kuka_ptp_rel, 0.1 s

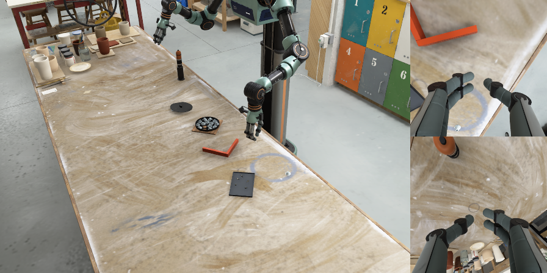R joints 12 31 119 26 -107 -27, 503 -359 256, 36 -10 -93, 74 64 22, 16, tips 0 -17 146, 12 16 147, -12 16 147. L joints 7 49 69 50 -85 5, 415 583 76, -3 -2 -100, -93 -36 3, 17, tips 0 18 146, 12 -16 146, -12 -16 146. Torso joints 781. Base. Camera 1237 1830 1108, -34 -75 -57, -89 45 -6

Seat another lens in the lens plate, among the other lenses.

R: PTP_REL {A1 0.02, A2 0.01, A3 -0.08, A4 0.02, A5 0.04, A6 -0.03}
R: GRIP(16.7)
L: PTP_REL {A1 1.25, A2 0.56, A3 -3.22, A4 -0.26, A5 0.24, A6 -4.74}
L: GRIP(16.4)
